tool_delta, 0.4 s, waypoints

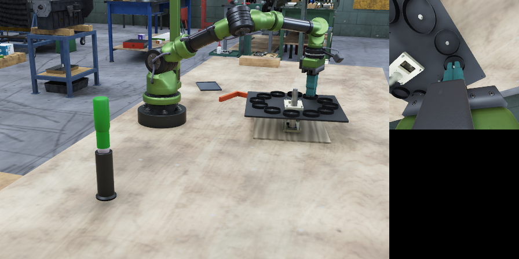R 411 397 1541, 0 100 0, 55 0 83, 5. Camera 504, 0 33 94, 100 -1 0

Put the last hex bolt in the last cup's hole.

R496501500500500500496
